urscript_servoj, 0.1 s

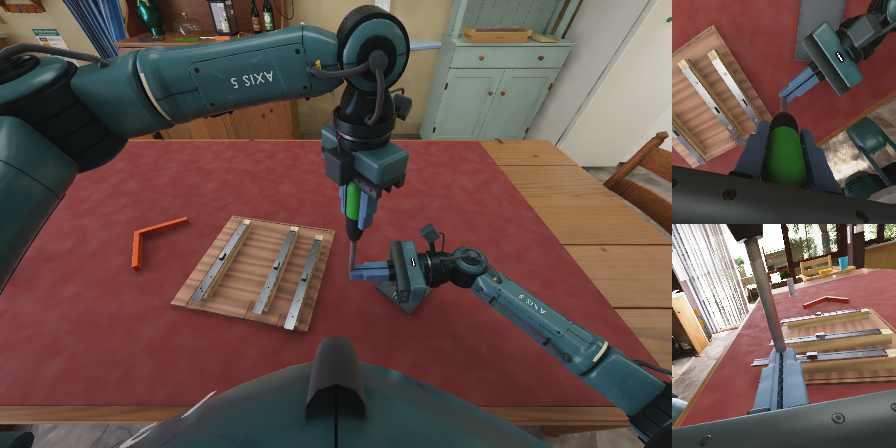R joints 21 39 -41 98 -52 53 -88, 401 -38 110, 0 100 -8, 100 0 1, 2. L joints 99 10 -83 94 -80 98 32, 400 -31 266, 1 0 -100, -80 -60 -1, 31. Torso joints 360. Base. Head 0 45. Camera 111 0 531, 71 0 -71, 0 -100 0
servoj([0.3636, 0.6831, -0.7233, 1.7118, -0.9031, 0.9320, -1.5426]) # right
rq_move(251) # right
servoj([1.7345, 0.1715, -1.4419, 1.6360, -1.4034, 1.7146, 0.5560]) # left
rq_move(184) # left
set_torso([0.360])
set_base([0.000, 0.000, 0.0000])
set_head([0.0004, 0.7837])

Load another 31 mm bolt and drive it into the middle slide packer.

servoj([0.3619, 0.6826, -0.7212, 1.7125, -0.8997, 0.9323, -1.5451]) # right
rq_move(254) # right
servoj([1.7319, 0.1709, -1.4424, 1.6347, -1.4022, 1.7143, 0.5556]) # left
rq_move(255) # left
set_base([0.000, 0.000, -0.0001])
set_head([0.0029, 0.7836])
